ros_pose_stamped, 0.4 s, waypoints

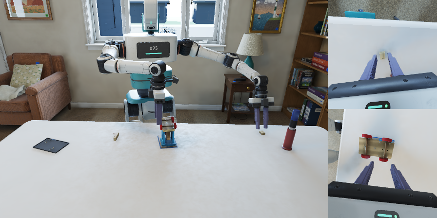R 546 -64 152, -7 1 -100, 99 -9 -7, 57. L 562 534 38, 34 -3 -94, 9 100 0, 36. Base. Camera 1511 -280 642, -89 22 -40, 24 97 0
right_pose: {position: {x: 0.5464, y: -0.0644, z: 0.1518}, orientation: {x: -0.739, y: -0.673, z: 0.021, w: 0.027}}
right_gripper: {position: 0.0568}
left_pose: {position: {x: 0.5622, y: 0.5336, z: 0.0378}, orientation: {x: 0.046, y: 0.984, z: -0.008, w: 0.172}}
left_gripper: {position: 0.0363}
base: {forward: 0.0000, left: 0.0000, turn_left: 0.000}

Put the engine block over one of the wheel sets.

right_pose: {position: {x: 0.5095, y: -0.1252, z: 0.1513}, orientation: {x: -0.763, y: -0.646, z: -0.003, w: 0.030}}
right_gripper: {position: 0.0777}
left_pose: {position: {x: 0.5678, y: 0.5329, z: 0.0215}, orientation: {x: 0.054, y: 0.984, z: -0.010, w: 0.172}}
base: {forward: 0.0001, left: -0.0001, turn_left: 0.000}
